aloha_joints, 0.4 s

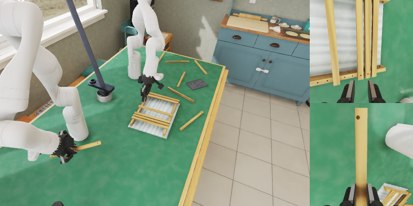R joints -59 19 7 116 -14 73 -70, 214 -504 192, 0 48 -88, -58 71 39, 15. L joints 42 22 -2 116 -29 32 -23, 318 -32 151, -3 -35 -94, 6 -94 35, 20. Camera 678 -801 889, -26 69 -67, 91 40 5
[0.727, 0.392, -0.042, 2.024, -0.509, 0.555, -0.407, 0.24, -1.030, 0.324, 0.128, 2.032, -0.245, 1.267, -1.225, 0.18]

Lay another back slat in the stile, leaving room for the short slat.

[0.254, 0.338, -0.405, 2.153, -0.783, 0.480, 0.000, 0.24, -1.020, 0.331, -0.025, 2.074, -0.370, 1.368, -0.864, 0.14]
